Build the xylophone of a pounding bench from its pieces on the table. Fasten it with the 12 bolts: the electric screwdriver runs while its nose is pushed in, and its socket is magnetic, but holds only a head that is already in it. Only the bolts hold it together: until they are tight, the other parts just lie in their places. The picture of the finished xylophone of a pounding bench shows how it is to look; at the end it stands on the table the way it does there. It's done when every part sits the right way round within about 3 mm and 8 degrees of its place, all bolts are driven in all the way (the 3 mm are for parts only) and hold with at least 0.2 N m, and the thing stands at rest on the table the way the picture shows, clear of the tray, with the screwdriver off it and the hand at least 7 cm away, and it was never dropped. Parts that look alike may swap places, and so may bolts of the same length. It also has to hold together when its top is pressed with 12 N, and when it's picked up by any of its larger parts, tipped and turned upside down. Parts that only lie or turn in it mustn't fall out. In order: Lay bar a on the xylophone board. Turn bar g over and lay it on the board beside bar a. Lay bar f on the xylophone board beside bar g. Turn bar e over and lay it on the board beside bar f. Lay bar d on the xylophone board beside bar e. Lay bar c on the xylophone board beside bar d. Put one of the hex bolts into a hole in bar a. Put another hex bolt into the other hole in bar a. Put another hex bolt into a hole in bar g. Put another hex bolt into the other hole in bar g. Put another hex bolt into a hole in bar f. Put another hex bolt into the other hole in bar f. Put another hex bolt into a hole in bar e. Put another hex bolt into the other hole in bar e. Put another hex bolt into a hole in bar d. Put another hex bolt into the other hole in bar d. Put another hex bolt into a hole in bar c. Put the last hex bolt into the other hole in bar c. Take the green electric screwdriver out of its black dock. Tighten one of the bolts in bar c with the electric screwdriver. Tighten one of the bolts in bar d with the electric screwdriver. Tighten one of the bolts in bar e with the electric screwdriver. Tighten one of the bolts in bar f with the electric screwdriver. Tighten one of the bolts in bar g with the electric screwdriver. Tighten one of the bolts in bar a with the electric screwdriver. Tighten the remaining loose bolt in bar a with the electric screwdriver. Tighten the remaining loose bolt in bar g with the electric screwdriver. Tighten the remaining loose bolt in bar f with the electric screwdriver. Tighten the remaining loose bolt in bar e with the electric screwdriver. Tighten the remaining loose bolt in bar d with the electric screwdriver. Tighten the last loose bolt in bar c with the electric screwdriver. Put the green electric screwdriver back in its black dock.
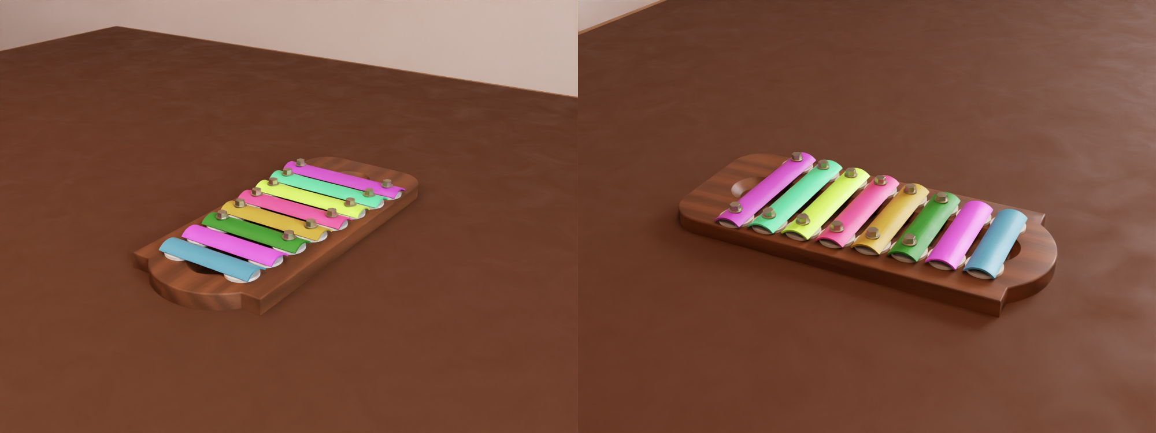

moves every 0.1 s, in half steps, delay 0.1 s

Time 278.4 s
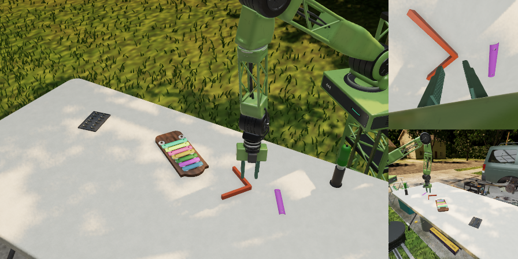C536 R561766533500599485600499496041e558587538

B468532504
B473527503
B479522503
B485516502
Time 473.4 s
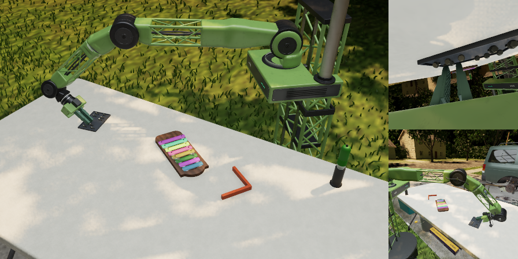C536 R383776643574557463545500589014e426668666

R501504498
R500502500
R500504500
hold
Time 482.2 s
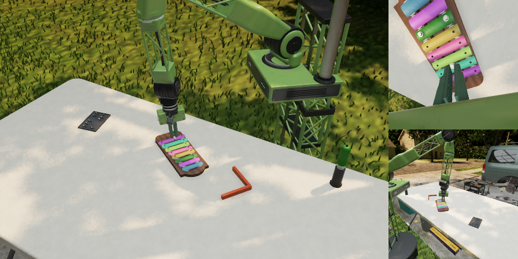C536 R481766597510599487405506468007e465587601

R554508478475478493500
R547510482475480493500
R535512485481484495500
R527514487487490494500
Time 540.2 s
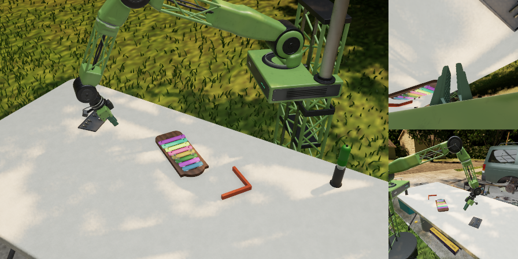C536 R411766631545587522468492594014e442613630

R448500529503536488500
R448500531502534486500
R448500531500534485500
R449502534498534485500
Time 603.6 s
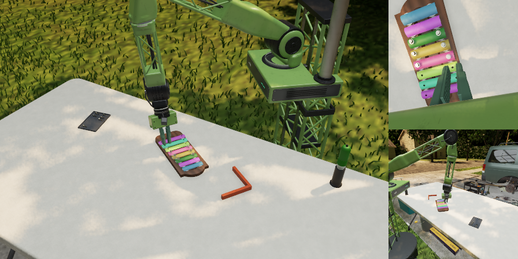C536 R469769593511596474408500461014e460590608

R461494537529524506500
R461496537528524506500
R459496536528524506500
R460498532526524505500
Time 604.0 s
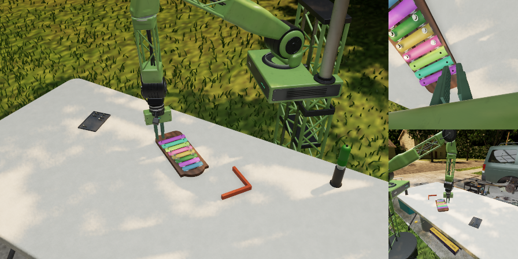C536 R460767601504600493402502478014e462587607

R466500526520520503500
R471500521516518502500
R469500523518520501500
R461502527520524501500
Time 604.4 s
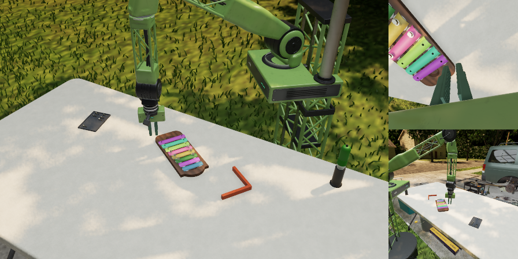C536 R454767608502600508400502494014e462588607

R460502531522526502500
R459498536522528502500
R461496537523530500500
R463496537521530500500
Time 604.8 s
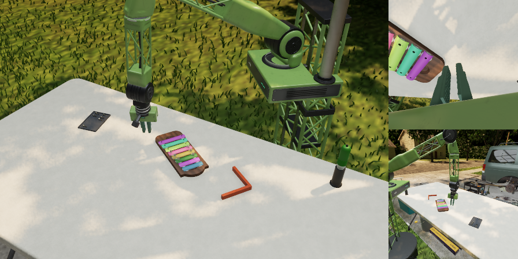C536 R445767615505597523401501516014e460590608

R465498536519530499500
R465498538519532499500
R463500535519532499500
R462502533517532498500
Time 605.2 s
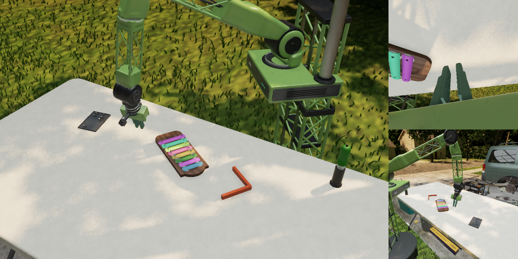C536 R437766624513593535408498539014e456595612

R464502532515532498500
R465502530513532497500
R465502530513534497500
R464502532512534495500
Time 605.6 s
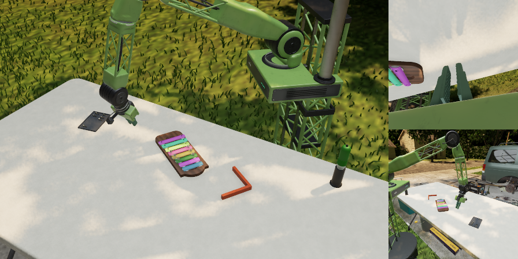C536 R431766630523589540419495558014e452599616

R465502530512534495500
R464500532510534494500
R464502532508534492500
R464500534508534492500
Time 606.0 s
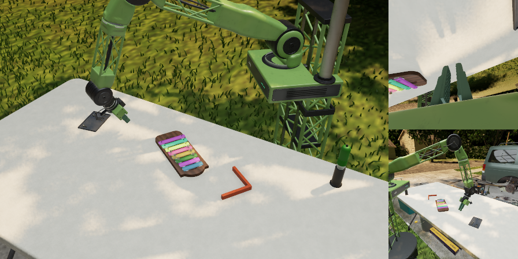C536 R423766637537584539437492577014e446607624

R466500532507534491500
R467500530505534491500
R465502528505534491500
R467502528503534490500
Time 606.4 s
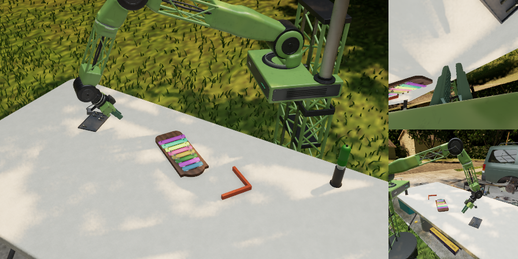C536 R415766645554579530462492592014e438617638

R466500532501534488500
R462498531501534488500
R460498531499534487500
R460498531497534487500
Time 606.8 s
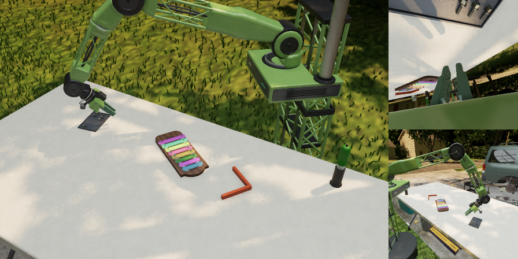C536 R407766652567573514487493599014e433628651

R460502532496532484500
R462506533494532484500
R464510534494532484500
R466514532492528485500
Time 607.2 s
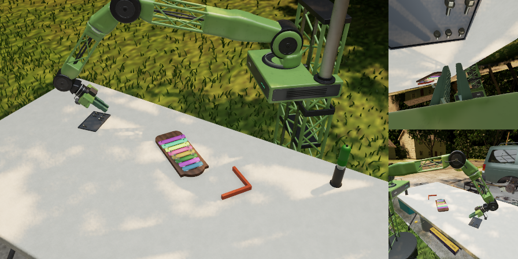C536 R399766659576565494511496599014e429642665

R470518525493522488500
R477518516494516490500
R483516510496510493500
R489518509
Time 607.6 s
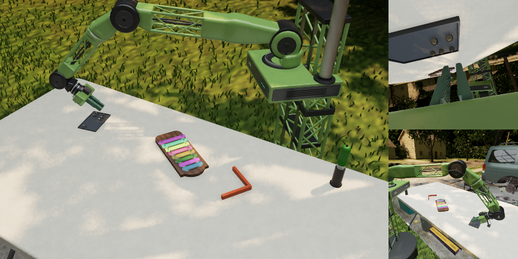C536 R393769663579557479526500597014e427656673

R492516508
R492512506
R493508504
R497506503
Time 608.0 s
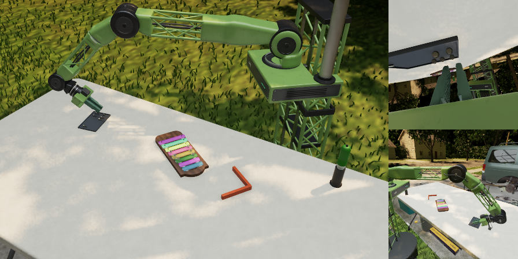C536 R391772665580556478527500596014e427661674

R498504501
R498504501
hold
hold
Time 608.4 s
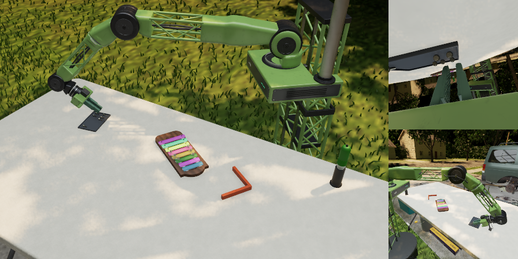C536 R390773665580557478527500596014e427662674

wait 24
R504504499500498500500
R513508497500494500500
R518510497500494500500
R517512498500496500500
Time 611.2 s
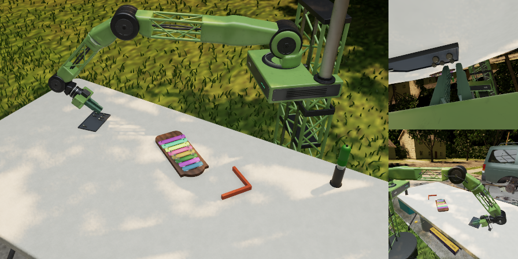C536 R392774665580557480524500597014e427661673

R511512499
R505508497
R505506497
hold
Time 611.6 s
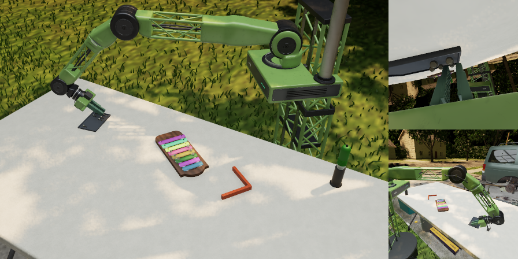C536 R394777665580557481523500597014e427661673

R500502500
R500502500
hold
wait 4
R501502498500500500486
